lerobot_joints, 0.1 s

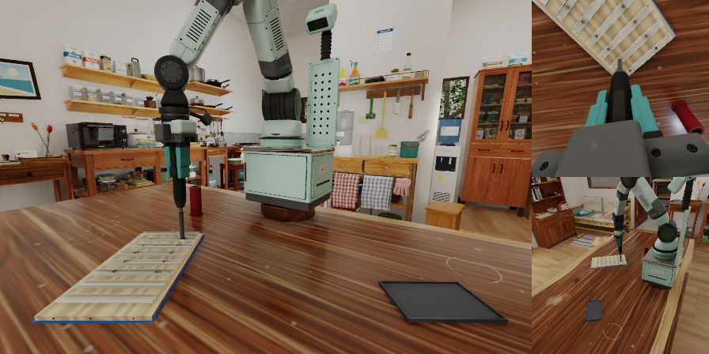R joints -14 32 -29 124 30 31 -39, 381 -96 186, -1 0 -100, 3 -100 0, 28. Camera 739 405 270, -82 -55 -16, -56 83 1
{"j1.pos": -14.1, "j2.pos": 32.1, "j3.pos": -29.0, "j4.pos": 124.3, "j5.pos": 30.2, "j6.pos": 31.0, "j7.pos": -39.5, "grip.pos": 30}

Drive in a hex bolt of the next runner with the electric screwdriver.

{"j1.pos": -13.8, "j2.pos": 32.8, "j3.pos": -28.4, "j4.pos": 124.4, "j5.pos": 30.8, "j6.pos": 30.2, "j7.pos": -39.7, "grip.pos": 0}
